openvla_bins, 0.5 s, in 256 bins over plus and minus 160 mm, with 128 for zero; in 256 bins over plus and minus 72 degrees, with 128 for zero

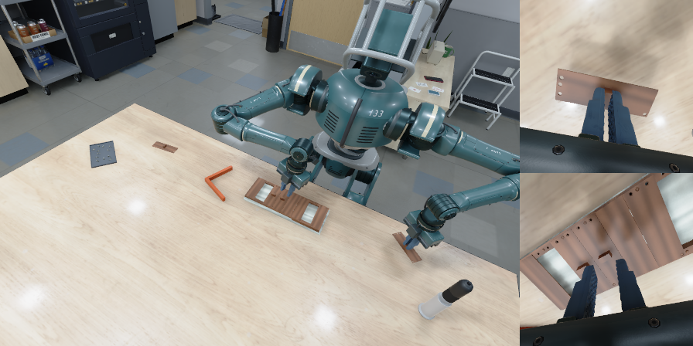R 100 65 1032, -17 66 73, 68 61 -40, 24. L 506 243 938, -8 70 71, 29 70 -66, 7. Base. Camera 1612, 9 -70 -71

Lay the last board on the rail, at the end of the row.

56 87 144 120 160 162 55 51 88 136 125 146 144 1 128 128 128
